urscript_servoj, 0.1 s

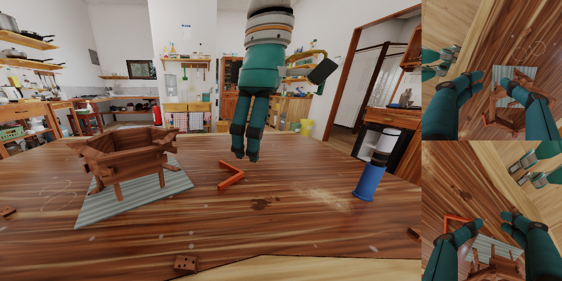R joints 100 54 -83 109 -82 80 111, 421 -101 227, 3 2 -100, -81 59 -1, 30, tips 0 -24 145, 12 23 147, -12 23 147. L joints 100 84 -84 101 -74 87 62, 448 338 291, 0 0 -100, 91 41 0, 29, tips 0 24 146, 12 -23 147, -12 -23 146. Torso joints 484. Base. Head -5 20. Camera 201 -9 321, 93 -9 -34, -9 -100 0
servoj([1.7436, 0.9446, -1.4435, 1.8993, -1.4255, 1.3891, 1.9342]) # right
rq_move(194) # right
set_thumb([0.000, -0.024, 0.145]) # right
set_index([0.012, 0.023, 0.147]) # right
set_middle([-0.012, 0.023, 0.147]) # right
servoj([1.7460, 1.4585, -1.4726, 1.7609, -1.2900, 1.5242, 1.0794]) # left
rq_move(196) # left
set_thumb([0.000, 0.024, 0.146]) # left
set_index([0.012, -0.023, 0.147]) # left
set_middle([-0.012, -0.023, 0.146]) # left
set_torso([0.484])
set_base([0.000, 0.000, 0.0000])
set_head([-0.0946, 0.3512])

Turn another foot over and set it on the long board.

servoj([1.7476, 0.9207, -1.4421, 1.9021, -1.4286, 1.3886, 1.9443]) # right
set_middle([-0.012, 0.024, 0.147]) # right
servoj([1.7456, 1.4589, -1.4726, 1.7605, -1.2899, 1.5239, 1.0784]) # left
rq_move(195) # left
